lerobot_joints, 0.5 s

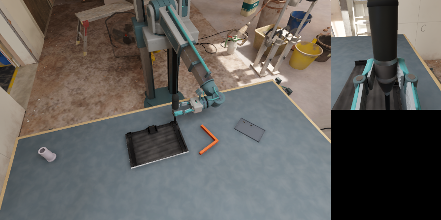R joints -13 69 97 97 -85 -101 -68, 645 -97 181, 0 -100 -1, -100 0 -1, 34. Torso joints 690. Base. Camera 1177 -277 909, -59 14 -79, 27 96 -3
{"j1.pos": -12.6, "j2.pos": 68.7, "j3.pos": 96.7, "j4.pos": 96.7, "j5.pos": -84.9, "j6.pos": -101.2, "j7.pos": -67.8, "grip.pos": 35, "t1.pos": 690.0, "forward.pos": 0.0, "left.pos": 0.0, "turn_left.pos": 0.0}

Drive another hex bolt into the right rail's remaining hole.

{"j1.pos": -12.5, "j2.pos": 67.8, "j3.pos": 98.1, "j4.pos": 98.1, "j5.pos": -85.4, "j6.pos": -101.1, "j7.pos": -67.4, "grip.pos": 0, "t1.pos": 690.1, "forward.pos": 0.0, "left.pos": 0.0, "turn_left.pos": 0.0}
